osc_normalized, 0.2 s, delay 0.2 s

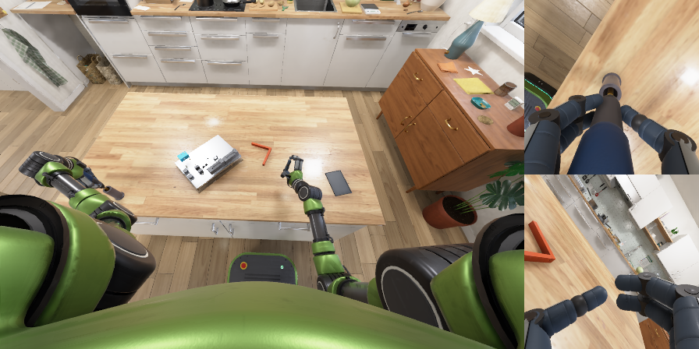R 619 -122 149, 99 12 2, 4 -49 87, 8, tips 0 -13 130, 12 12 130, -12 12 131. L 440 789 158, -4 0 -100, 85 52 -3, 19, tips 0 16 144, 12 -18 146, -12 -21 147. Base. Camera 100 6 876, 50 2 -87, 4 -100 0

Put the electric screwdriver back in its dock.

[0.000, 0.000, 0.000, 0.000, 0.000, 0.000, 0.88, 0.000, 0.000, 0.000, 0.000, 0.000, 0.000, 0.000, 0.000, 0.000, -0.002, 0.002, -0.059, 0.000, 0.000, 0.000, 0.94, 0.000, 0.000, 0.000, 0.000, 0.000, 0.000, 0.000, 0.000, 0.000, 0.000, 0.000, 0.000]
